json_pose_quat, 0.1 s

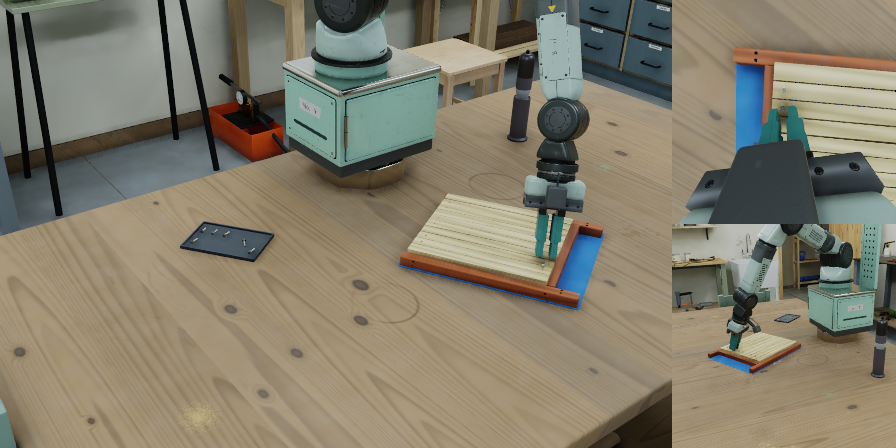R 509 16 47, 22 -26 -94, -71 -70 3, 12. Camera 1258 -960 778, -71 50 -50, 58 82 0
{"arm": {"position": [0.509, 0.016, 0.047], "rotation": [0.079, 0.910, -0.376, 0.156], "gripper": 0.012}}

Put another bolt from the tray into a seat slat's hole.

{"arm": {"position": [0.506, 0.012, 0.059], "rotation": [0.073, 0.911, -0.377, 0.148]}}
